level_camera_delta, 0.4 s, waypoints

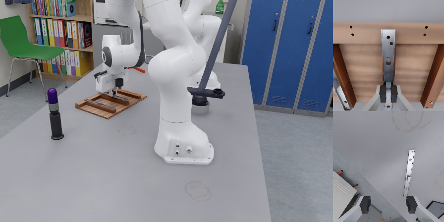R 203 525 2101, 0 100 0, -71 0 -70, 60. L -232 581 1368, -1 100 1, 51 0 86, 7. Camera 632, 2 44 90, 100 -5 0

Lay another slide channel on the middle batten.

R500499501500500500500 L500511500500500501493
